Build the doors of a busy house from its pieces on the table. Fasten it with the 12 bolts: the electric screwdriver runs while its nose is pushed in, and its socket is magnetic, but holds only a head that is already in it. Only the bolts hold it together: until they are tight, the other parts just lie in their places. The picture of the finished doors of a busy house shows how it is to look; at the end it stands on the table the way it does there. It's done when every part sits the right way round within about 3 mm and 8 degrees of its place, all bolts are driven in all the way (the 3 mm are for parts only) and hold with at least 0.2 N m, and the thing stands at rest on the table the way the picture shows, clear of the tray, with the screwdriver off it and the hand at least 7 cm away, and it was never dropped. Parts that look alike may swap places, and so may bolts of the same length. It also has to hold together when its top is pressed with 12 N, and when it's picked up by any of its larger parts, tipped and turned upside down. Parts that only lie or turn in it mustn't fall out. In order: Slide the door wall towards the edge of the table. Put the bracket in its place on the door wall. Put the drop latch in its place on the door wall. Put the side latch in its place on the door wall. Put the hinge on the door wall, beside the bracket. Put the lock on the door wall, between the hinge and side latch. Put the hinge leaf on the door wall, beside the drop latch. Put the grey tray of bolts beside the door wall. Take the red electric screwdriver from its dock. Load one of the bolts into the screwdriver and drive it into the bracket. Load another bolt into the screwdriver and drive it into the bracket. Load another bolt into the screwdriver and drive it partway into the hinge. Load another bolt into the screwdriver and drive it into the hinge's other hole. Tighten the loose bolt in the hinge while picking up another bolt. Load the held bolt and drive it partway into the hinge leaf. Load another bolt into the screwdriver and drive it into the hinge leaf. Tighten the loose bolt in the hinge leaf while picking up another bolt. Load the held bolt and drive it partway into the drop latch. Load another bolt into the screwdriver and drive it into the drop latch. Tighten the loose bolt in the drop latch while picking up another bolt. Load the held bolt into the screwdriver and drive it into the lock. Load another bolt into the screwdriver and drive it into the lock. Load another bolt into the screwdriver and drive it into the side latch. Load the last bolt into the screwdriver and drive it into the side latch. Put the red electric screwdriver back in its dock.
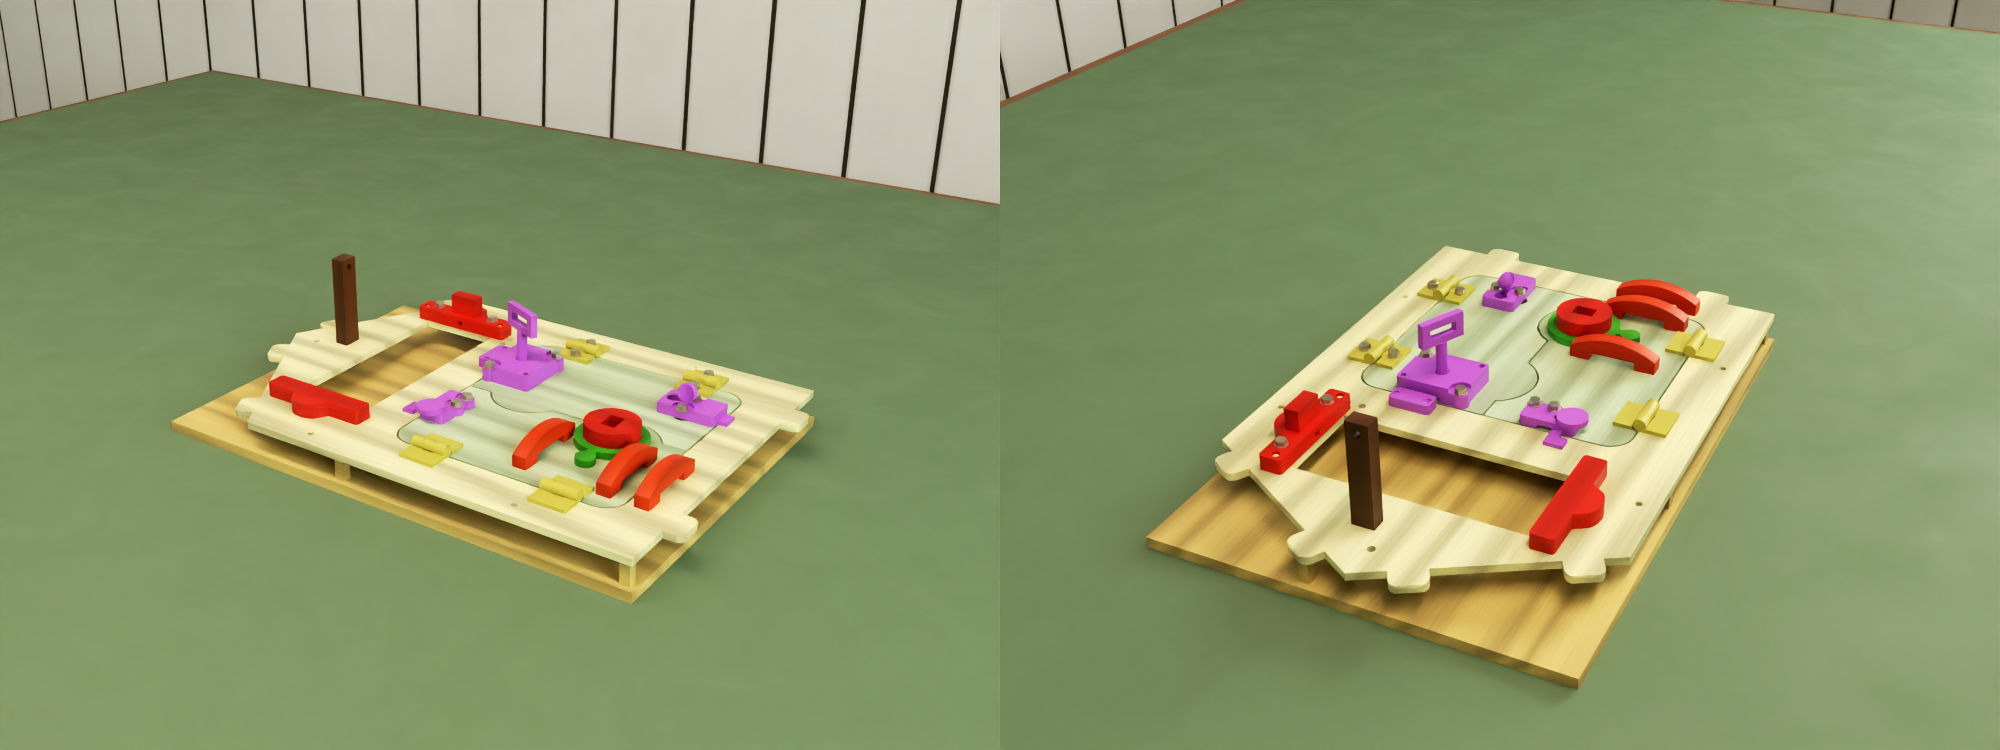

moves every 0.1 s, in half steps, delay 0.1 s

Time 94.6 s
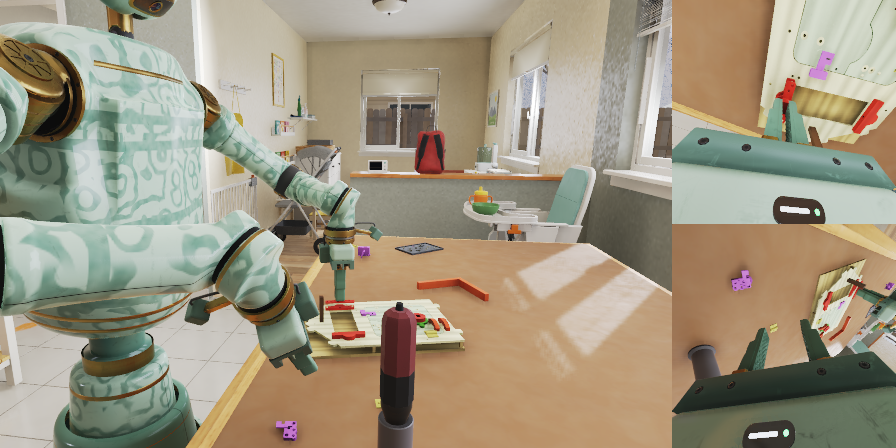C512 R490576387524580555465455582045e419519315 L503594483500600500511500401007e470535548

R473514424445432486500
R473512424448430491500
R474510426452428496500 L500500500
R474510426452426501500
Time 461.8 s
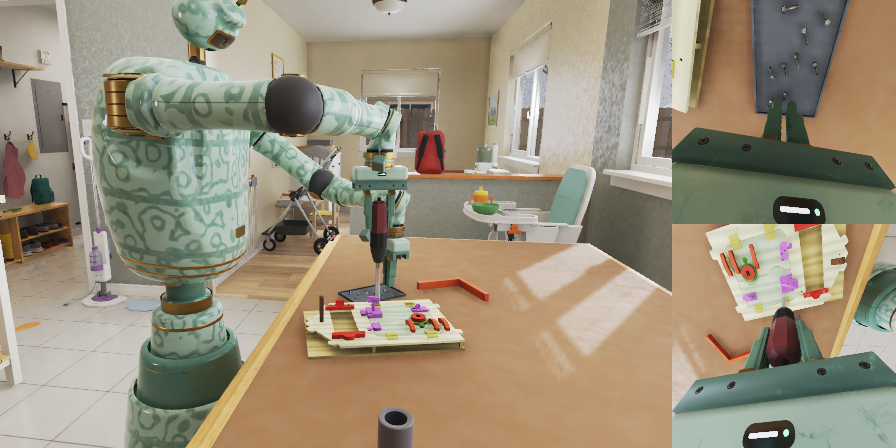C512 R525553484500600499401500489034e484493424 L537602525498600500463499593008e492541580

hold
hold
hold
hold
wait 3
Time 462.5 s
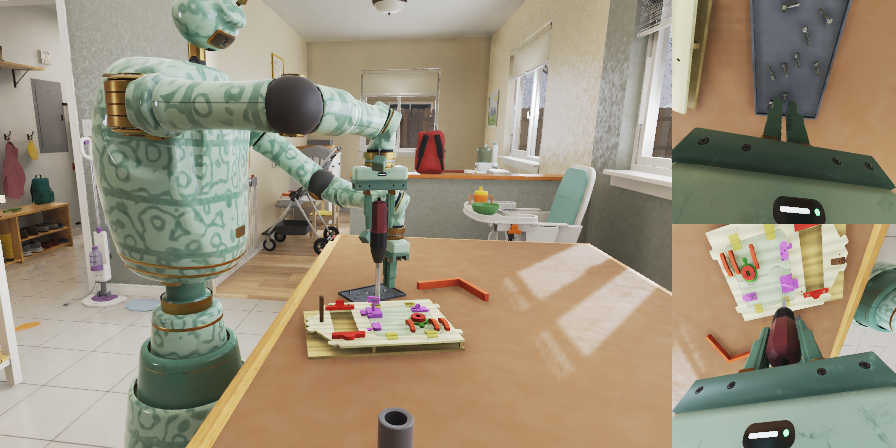C512 R525553484500600499401500489034e484493424 L537602525498600500463499593008e491541580

hold
hold
R496500501
R496504501
R496506501
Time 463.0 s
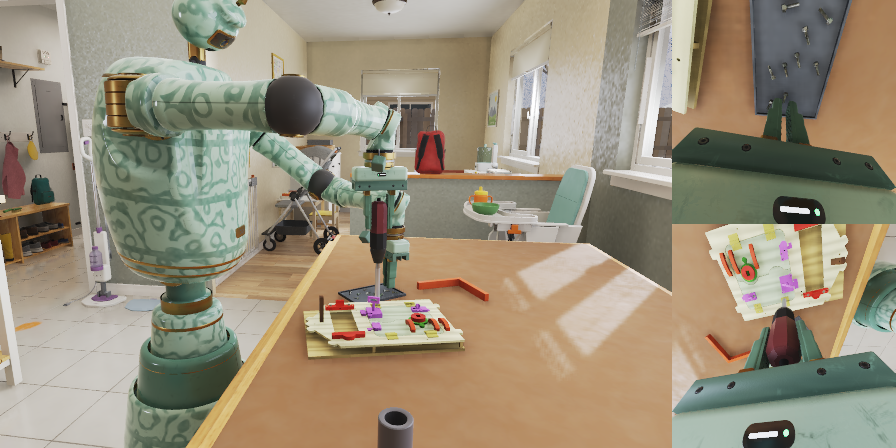C512 R525554484500600499401500489034e484494424 L537602525498600500463499593008e491541580

R498506501
R500508500
R498496501
hold
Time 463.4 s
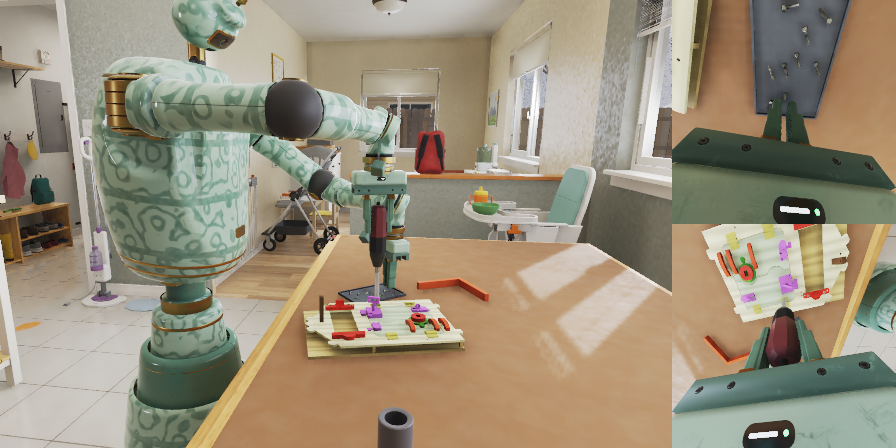C512 R525555484500600499401500489034e484495424 L537602525498600500463499593008e491541580

hold
R499496498
hold
hold
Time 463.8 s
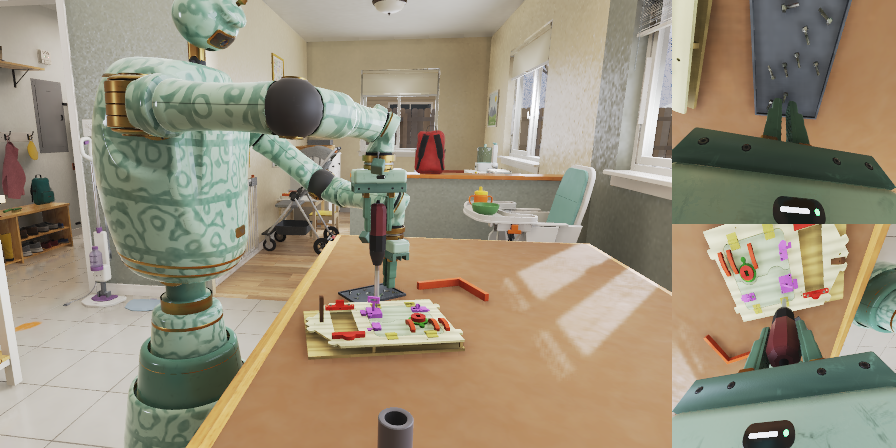C512 R525554484500600499401500489034e484494424 L537602525498600500463499593008e491541580

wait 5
R501498502
R501500502
R499500503
R497500502
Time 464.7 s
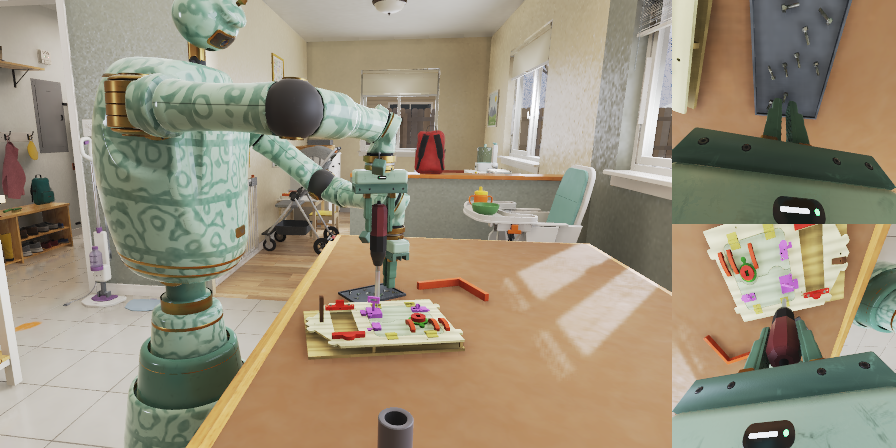C512 R525555484500600499401500489034e484494424 L537602525498600500463499593008e491541580

R496498501
R494498499
R496498498
R499500498
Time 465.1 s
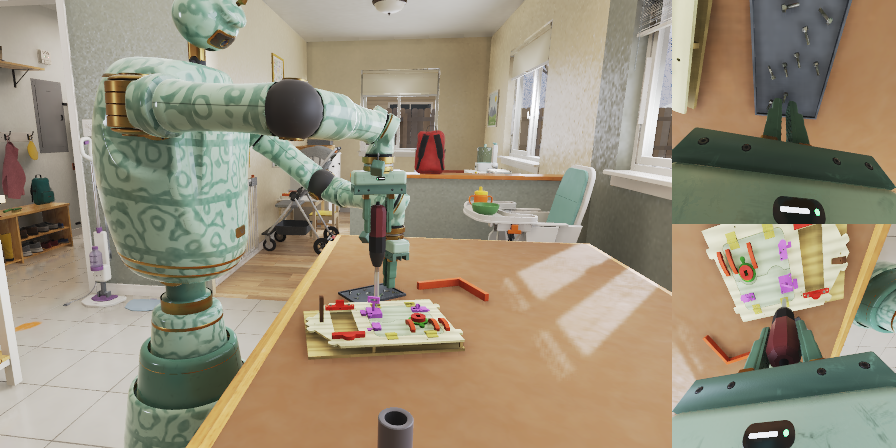C512 R524555484500600499401500489034e484495424 L537602525498600500463499593008e491541580

R499500498
R499498498
R501498497
R502500499
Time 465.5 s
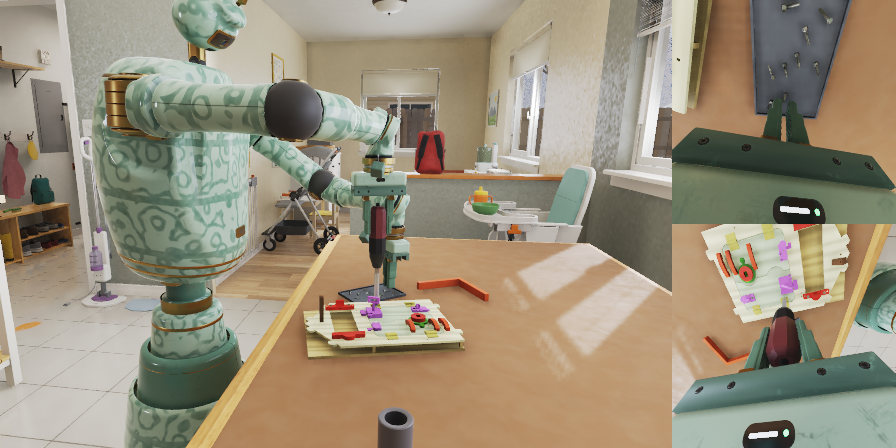C512 R525556484500600499401500489034e484495424 L537602525498600500463499593008e491541580

R501500502
R501500502
R501500504
hold
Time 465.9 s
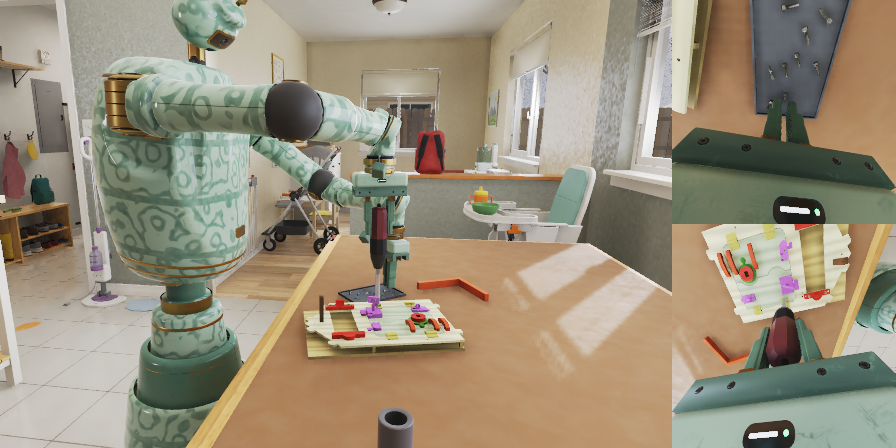C512 R525556484500600499401500489034e484495425 L537602525498600500463499593008e491541580

R496500501
hold
hold
hold
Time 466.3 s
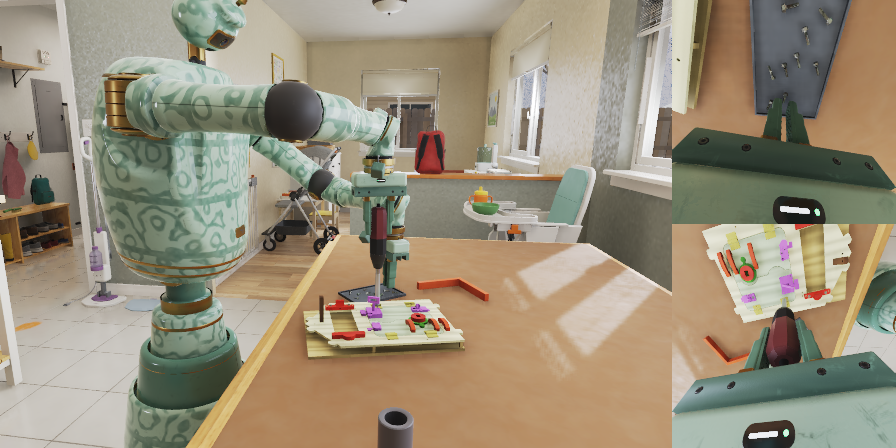C512 R525556484501600499401500489034e484495424 L537602525498600500463499593008e491541580

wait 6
R496498501
R492498503
hold
hold
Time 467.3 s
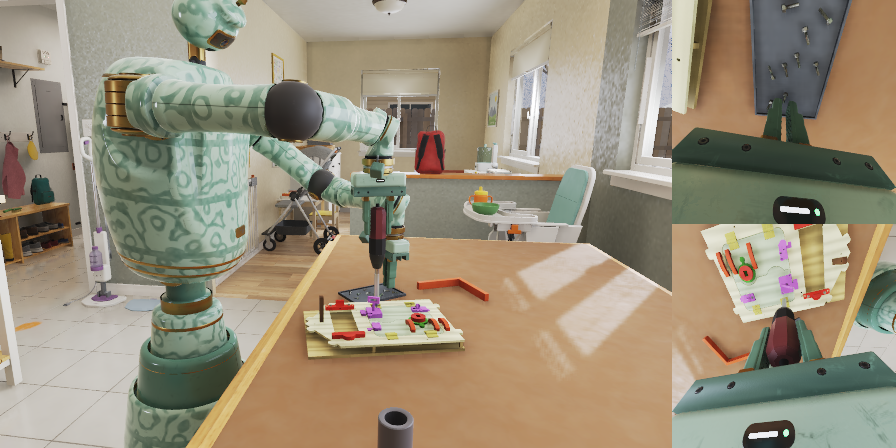C512 R524556484500600499401500489034e484495424 L537602525498600500463499593008e491541580

R499498498
R501498497
hold
R502498499
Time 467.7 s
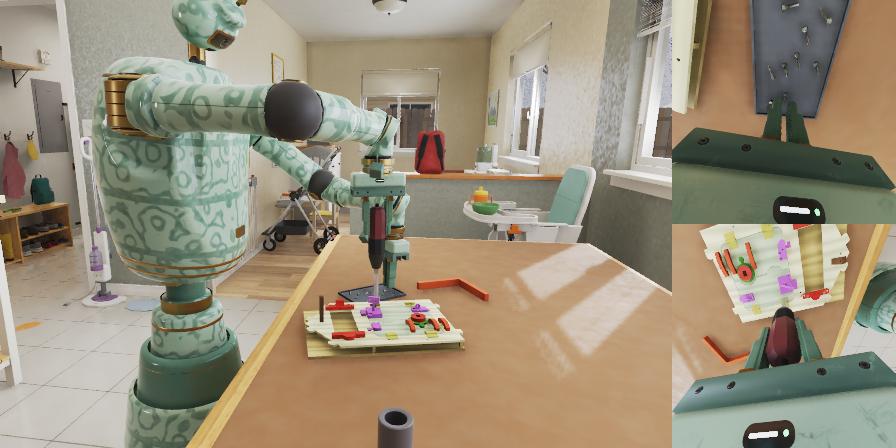C512 R524556484500600499401500489034e484495424 L537602525498600500463499593008e491541580

R503498501
hold
R499498503
R499498503
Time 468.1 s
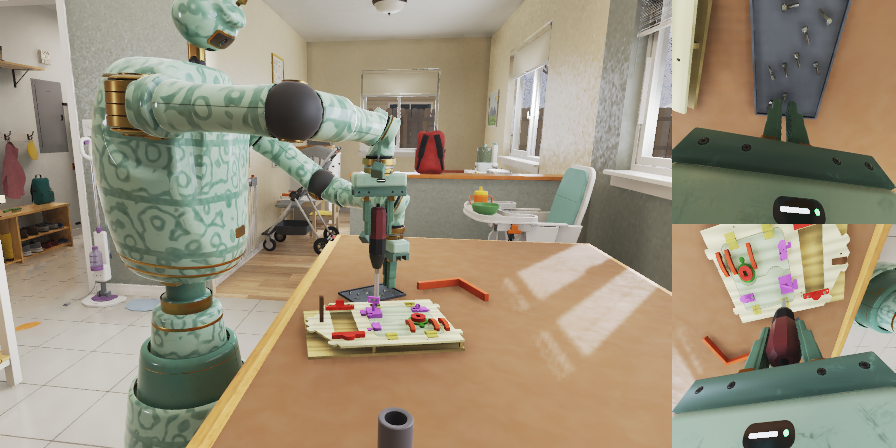C512 R525556484500600499401500489034e484495424 L537602525498600500463499593008e491541580

R498498504
hold
R496498501
hold
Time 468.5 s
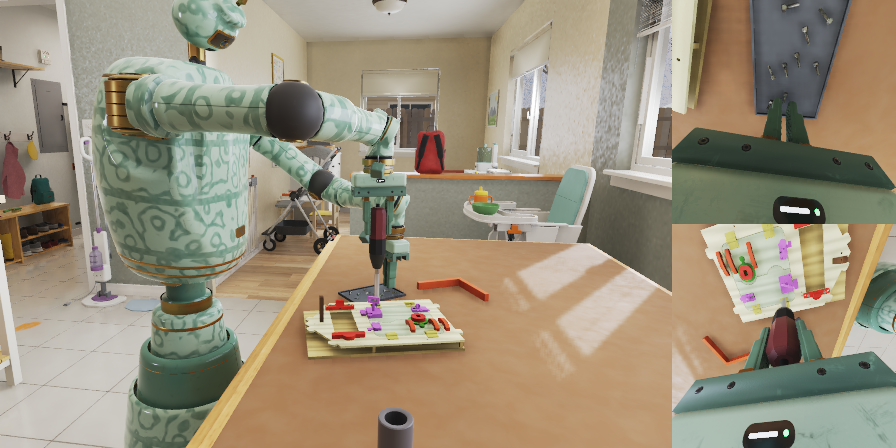C512 R525556485500600499401500489034e484495425 L537602525498600500463499593008e491541580

hold
R499498498
hold
hold
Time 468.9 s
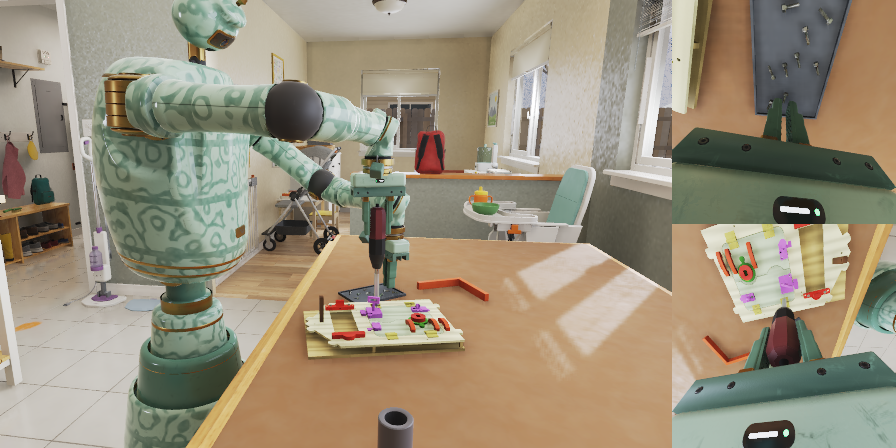C512 R524556485501600499401500489034e484495424 L537602525498600500463499593008e491541580

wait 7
R498500501
R498504501
R498508501
R498510501
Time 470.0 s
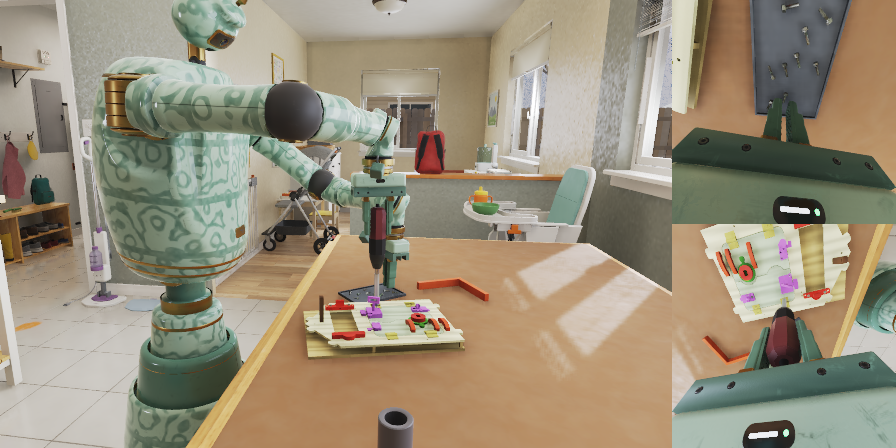C512 R524556485500600499401500489034e484495424 L537602525498600500463499593008e491541580

hold
hold
hold
hold
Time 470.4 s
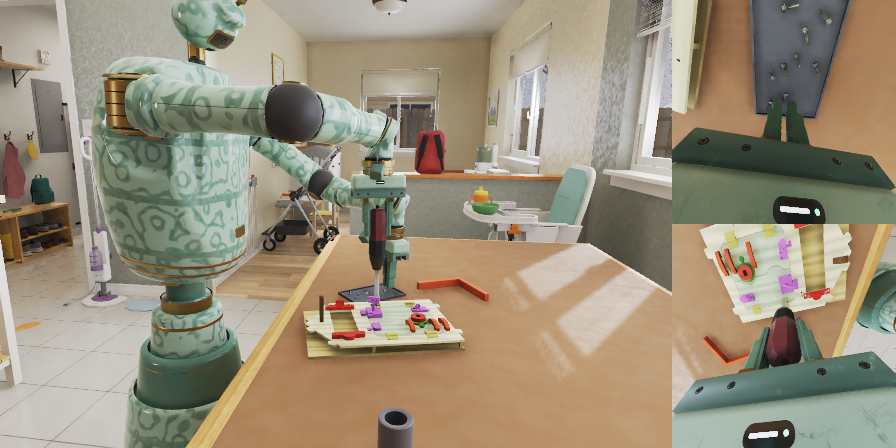C512 R524557485500600499401500489034e484496424 L537602525498600500463499593008e491541580

hold
hold
hold
hold
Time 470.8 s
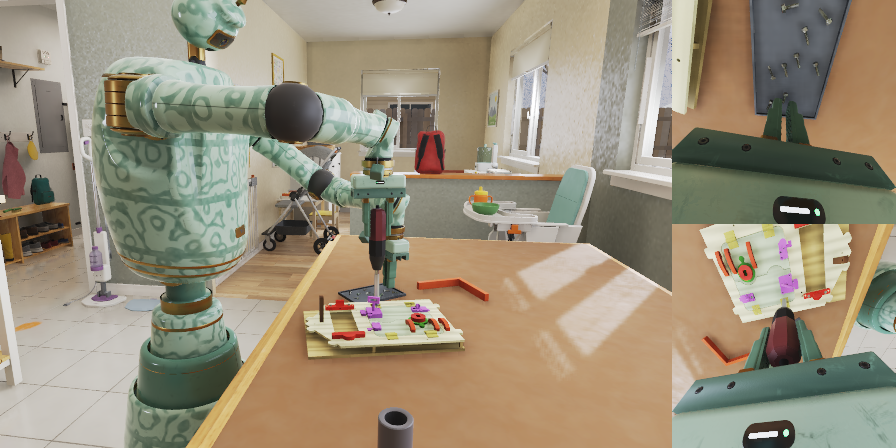C512 R525557485500600499401500489034e484496424 L537602525498600500463499593008e491541580

hold
hold
hold
hold
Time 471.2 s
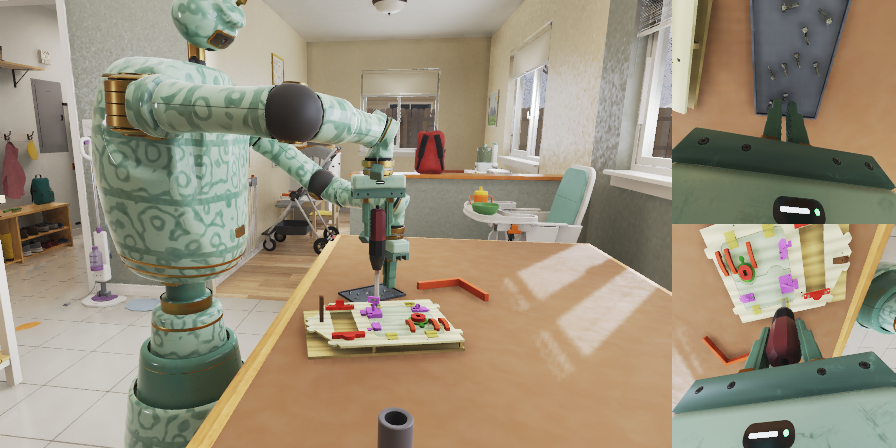C512 R525557485500600499401500489034e484496424 L537602525498600500463499593008e491541580

hold
hold
hold
hold
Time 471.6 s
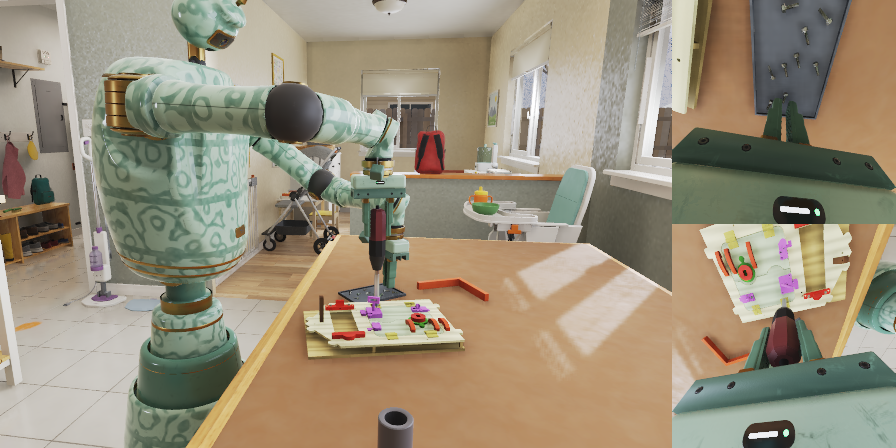C512 R525557485500600499401500489034e484496424 L537602525498600500463499593008e491541580

hold
hold
hold
hold
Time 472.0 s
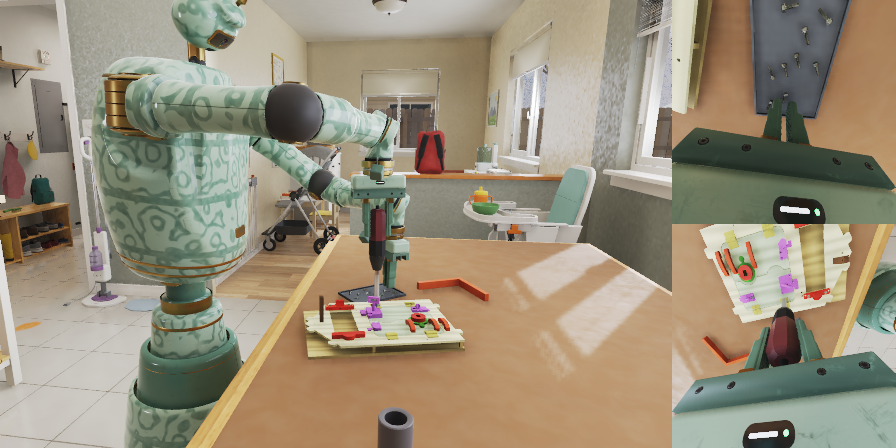C512 R525557485500600499401500489034e484496424 L537602525498600500463499593008e491541580

hold
hold
hold
hold
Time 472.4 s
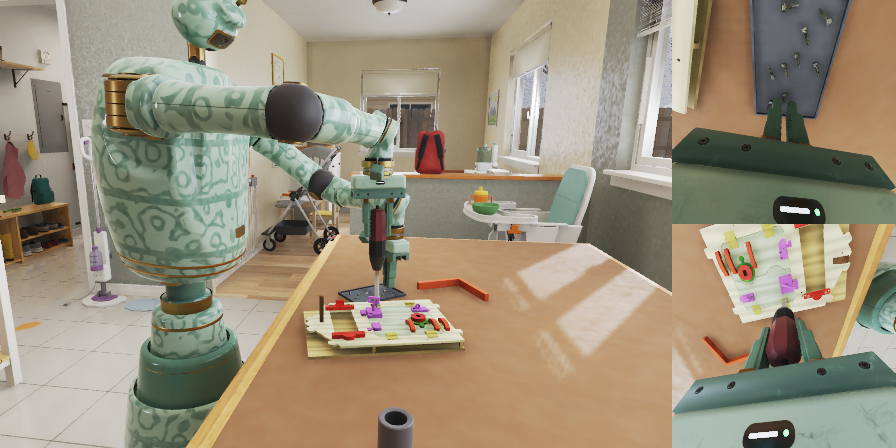C512 R525557485500600499401500489034e484496424 L537602525498600500463499593008e491541580

hold
hold
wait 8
L500502500500498500500
L500504500499494498500
